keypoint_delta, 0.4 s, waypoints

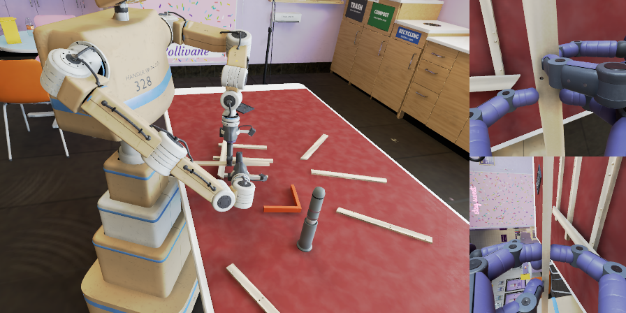R 51 651 927, -4 22 97, 1 97 -22, 2, tips 0 -11 130, 0 7 130. L 20 649 923, 2 98 -19, 1 -19 -98, 19, tips 0 19 130, 0 -16 130. Base. Camera 758, 3 56 83, 100 -6 0

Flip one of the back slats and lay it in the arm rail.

R500500501500496500500505498t500497500i500502500 L500500500500503514500497485t500493496i500514493 B500500500
